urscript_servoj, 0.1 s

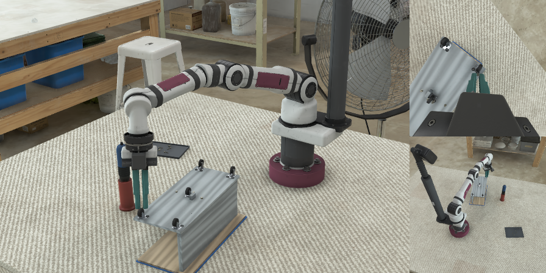R joints 11 64 32 -21 92 -81, 587 -88 153, 14 8 -99, 66 -75 3, 6. Camera 1475 824 887, -71 -57 -41, -61 79 -3
servoj([0.1946, 1.1223, 0.5573, -0.3653, 1.6090, -1.4124])
rq_move(236)

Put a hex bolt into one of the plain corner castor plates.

servoj([0.1939, 1.1327, 0.5492, -0.3643, 1.6062, -1.4108])
rq_move(243)
